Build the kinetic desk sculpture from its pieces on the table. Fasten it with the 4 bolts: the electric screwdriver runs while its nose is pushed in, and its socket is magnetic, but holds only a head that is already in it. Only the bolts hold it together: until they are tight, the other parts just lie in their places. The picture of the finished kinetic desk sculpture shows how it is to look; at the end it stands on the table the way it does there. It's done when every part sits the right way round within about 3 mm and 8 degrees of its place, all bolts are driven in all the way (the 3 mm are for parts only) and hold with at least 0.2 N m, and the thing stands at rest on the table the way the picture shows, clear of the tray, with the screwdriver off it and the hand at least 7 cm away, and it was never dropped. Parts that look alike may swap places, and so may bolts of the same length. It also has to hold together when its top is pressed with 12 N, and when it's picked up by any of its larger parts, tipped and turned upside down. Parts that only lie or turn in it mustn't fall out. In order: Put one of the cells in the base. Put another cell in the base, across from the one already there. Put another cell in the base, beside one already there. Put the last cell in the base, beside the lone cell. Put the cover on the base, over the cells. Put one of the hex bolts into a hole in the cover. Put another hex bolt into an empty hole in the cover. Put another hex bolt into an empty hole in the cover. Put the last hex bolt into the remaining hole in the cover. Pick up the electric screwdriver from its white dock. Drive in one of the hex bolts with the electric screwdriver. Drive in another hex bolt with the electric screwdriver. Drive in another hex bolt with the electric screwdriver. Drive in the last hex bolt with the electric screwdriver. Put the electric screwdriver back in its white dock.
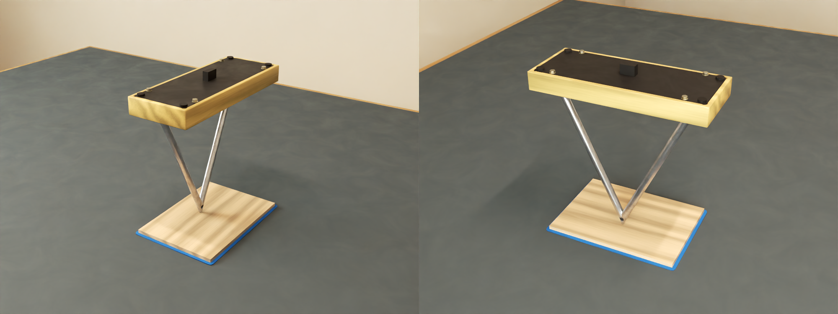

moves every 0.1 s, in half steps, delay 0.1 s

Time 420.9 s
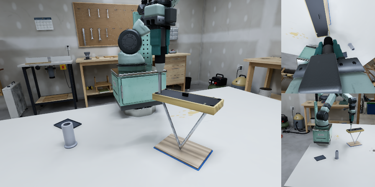C517 R514508378500600500433500425033e551433449

hold
hold
R501506503
hold
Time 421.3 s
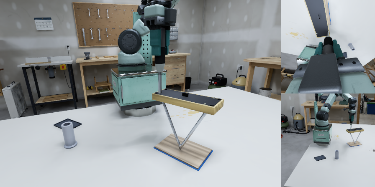C517 R514509378500600500433500425033e551433449

hold
hold
hold
hold
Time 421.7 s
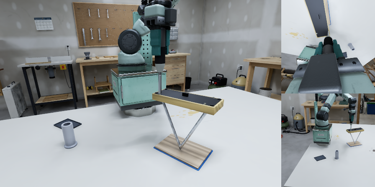C517 R514509378500600499433499425033e551433449

hold
hold
hold
hold
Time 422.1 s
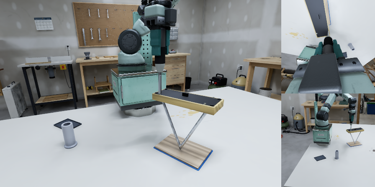C517 R514509378500600499433499425033e551433449

R502508501
hold
hold
hold
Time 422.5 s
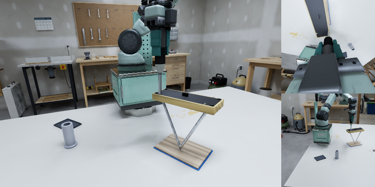C517 R514509378499600500433499425033e551433449

hold
hold
R499508502
hold
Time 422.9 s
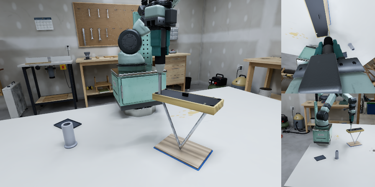C517 R514509378499600500433499425033e551433449

hold
hold
hold
R499508502
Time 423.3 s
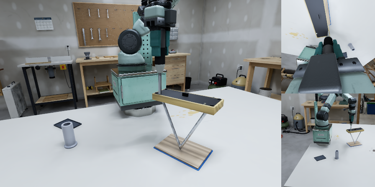C517 R514509378500600499433499425033e551433449

hold
hold
R502508501
hold
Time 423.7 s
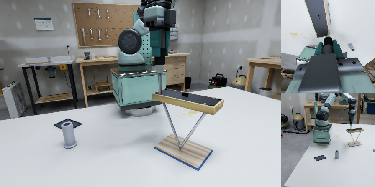C517 R514509378500600499433500425033e551433449

hold
hold
hold
hold
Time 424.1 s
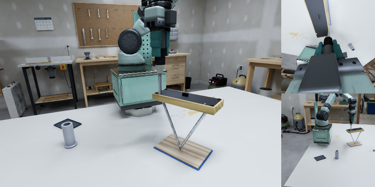C517 R514509378500600500434499425033e551433449

hold
hold
hold
hold
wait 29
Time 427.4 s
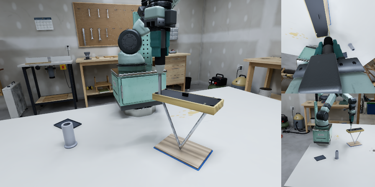C517 R514509378500600500433499425033e551433449

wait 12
R501502503
R499492502
R486476504
R469460505
R437462505
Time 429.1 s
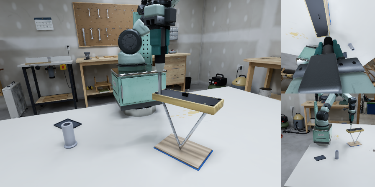C517 R512506378500600500434500425033e549431449

R414488505
R403508506
R398514504
R400518503
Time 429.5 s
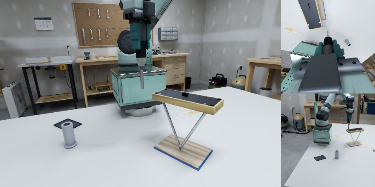C517 R491505380500600500433500425033e541426441

R402522503
R405526502e440480446
R403528502
R402528503
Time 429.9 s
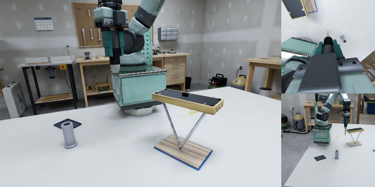C517 R472510380500600500434500425033e528422429

R406528503
R406530503
R406534505
R407538507
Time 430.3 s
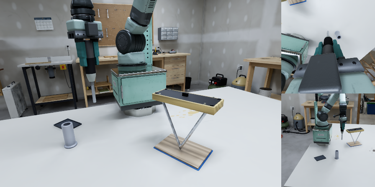C517 R451517381500600500433500425033e513422415

R405542507
R412546505
R420554501501500503500
R448570500
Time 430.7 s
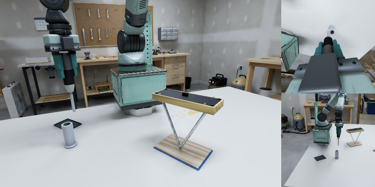C517 R432527382500600500433500425033e497428401

R479584499
R496592501
R503590499
R504576499
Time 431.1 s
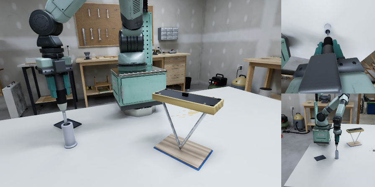C517 R427549382499600501434500425033e489437391

R503558499
R503536499
R501516498
R500504500500500500500
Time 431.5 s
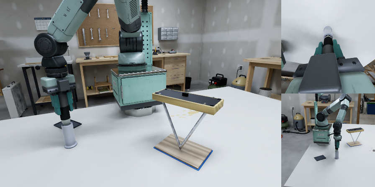C517 R427558382499600500434500425033e486442387

hold
hold
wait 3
R497502501500500500522
hold
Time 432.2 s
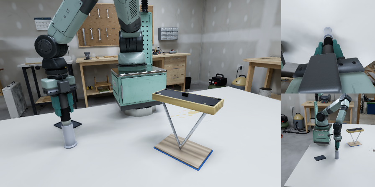C517 R427558382499600500434500425033e485442387

hold
hold
hold
hold
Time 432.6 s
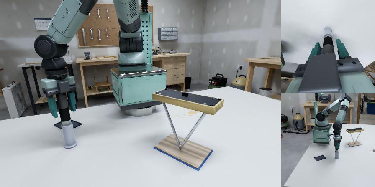C517 R427558382500600500434500425055e485442387

hold
R502492501
R502482501
R500456500
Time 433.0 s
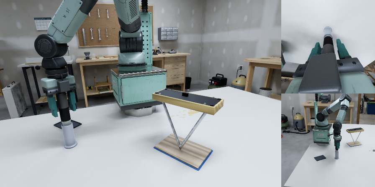C517 R427556382499600500434500425055e486441388

R499426502
R499410502
R499410502
R500420500
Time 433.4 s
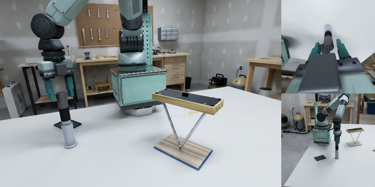C517 R427538382499600500434499425055e492432396

R500440500502500501511
R500464500
R501484498501500498500
hold
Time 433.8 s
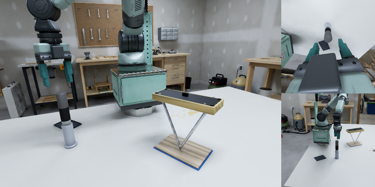C517 R427529382500600501434500425066e495429400

hold
hold
hold
hold
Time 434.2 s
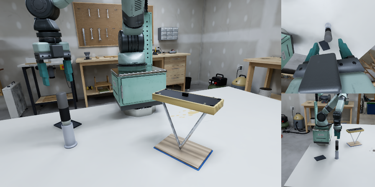C517 R427529382500600501434500425066e495429400

hold
hold
hold
hold
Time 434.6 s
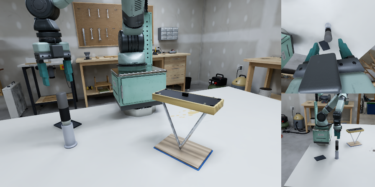C517 R427529382500600501434500425066e495429400

done
